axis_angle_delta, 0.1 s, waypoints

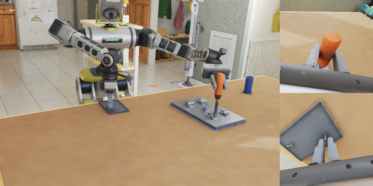R 530 -120 789, 0 0 -100, 96 -28 0, 9. L 769 271 924, 86 -31 -39, -34 -94 0, 30. Base. Camera 1709 -435 1285, -88 34 -34, 34 94 4

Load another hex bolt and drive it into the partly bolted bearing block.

right position: -0.1 -0.1 -0.6; rotation: 0.88 0.39 -0.27 0.7; gripper: 1.0
left position: 0.0 0.0 -0.5; rotation: -0.59 -0.65 0.49 0.1; gripper: 2.0
base: 0.0 0.0 0.0
